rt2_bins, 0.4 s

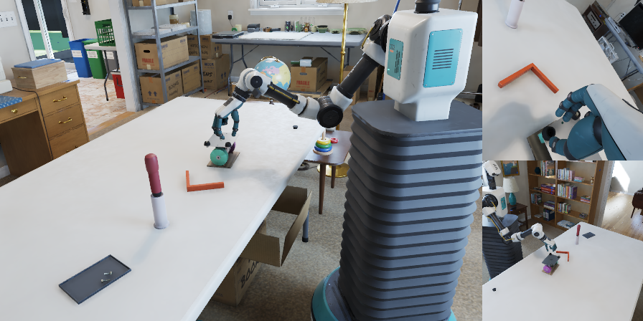R 571 -259 142, 1 0 -100, 97 26 1, 31, tips 14 24 125, 24 70 125, 6 70 126, -10 40 66, -21 39 60. Base. Camera 646 1118 682, -8 -90 -43, -99 11 -4

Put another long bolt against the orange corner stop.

0 128 128 135 128 128 128 173 128 128 128 128 128 128 128 128 128 128 128 128 128 128 128 128 128 128
